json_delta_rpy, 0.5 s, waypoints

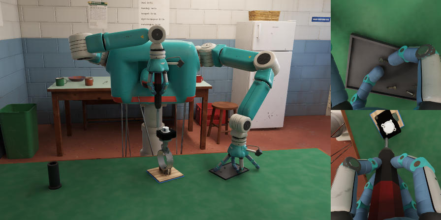R 400 2 351, 0 1 -100, 66 -75 -1, 21, tips 0 -17 123, 18 0 122, 0 17 123, -16 0 123. L 404 340 2, 1 0 -100, 100 8 1, 14, tips 0 14 111, 96 0 109, 0 -14 111, -95 0 110. Base. Camera 1522 -62 587, -96 8 -27, 8 100 1

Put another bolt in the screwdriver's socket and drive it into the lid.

{"right": {"position": {"x": 0.6, "y": -1.2, "z": -4.8}, "grip": 0.05, "thumb": {"thumb_x": 0.0, "thumb_y": 21.0, "thumb_z": -12.1}, "index": {"index_x": -30.0, "index_y": -5.0, "index_z": -20.1}, "middle": {"middle_x": 0.0, "middle_y": -29.0, "middle_z": -19.9}, "ring": {"ring_x": 30.1, "ring_y": -5.0, "ring_z": -20.7}}, "left": {"position": {"x": -0.7, "y": 0.4, "z": -3.3}, "rotation": {"roll": 0.0, "pitch": 0.3, "yaw": 0.1}, "grip": 0.20, "thumb": {"thumb_x": 0.0, "thumb_y": 5.0, "thumb_z": 3.0}, "index": {"index_x": 0.3, "index_y": 0.0, "index_z": -0.2}, "middle": {"middle_x": 0.0, "middle_y": -4.5, "middle_z": 2.9}, "ring": {"ring_x": -1.6, "ring_y": 0.0, "ring_z": -0.9}}, "base": {"forward": 0.1, "left": 0.0, "turn_left": 0.0}}
